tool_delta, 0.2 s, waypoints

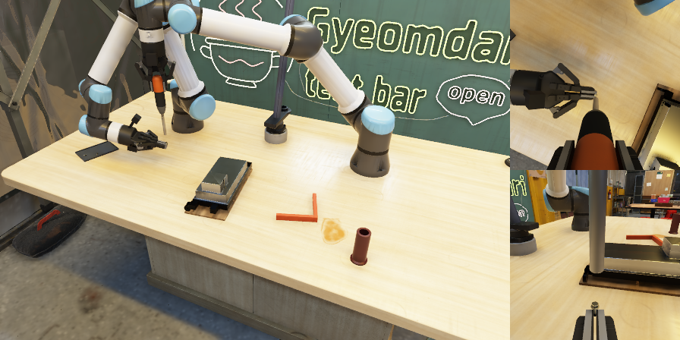R -357 708 1281, 97 24 -9, -9 0 -100, 2. L -333 472 1277, -1 100 1, 100 1 5, 35. Camera 811, 0 54 84, 100 0 0

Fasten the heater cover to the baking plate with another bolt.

R500500500500500500499 L501503511503500501490
